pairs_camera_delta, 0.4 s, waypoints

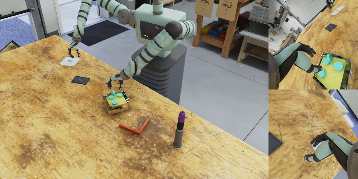R -438 -250 1819, 27 87 40, -93 12 36, 40, tips 13 13 105, 20 66 105, 5 66 105. L -115 -14 1463, -12 75 66, 98 20 -5, 43, tips 13 -11 105, 20 -67 105, 6 -67 105. Base. Camera 1026, 0 -79 -61

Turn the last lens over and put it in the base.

R: position x=+1 y=+0 z=+0 rotation rx=+0.0 ry=+0.1 rz=-0.1 grip=-1 thumb thumb_x=+0 thumb_y=+0 thumb_z=+0 index index_x=+0 index_y=+0 index_z=+0 middle middle_x=+0 middle_y=+0 middle_z=+0 | L: position x=-13 y=-1 z=+24 rotation rx=+0.0 ry=+17.7 rz=+15.7 grip=+1 thumb thumb_x=+0 thumb_y=+0 thumb_z=+0 index index_x=+0 index_y=+0 index_z=+0 middle middle_x=+0 middle_y=+0 middle_z=+0 | base forward=+0 left=+0 turn_left=+0.0
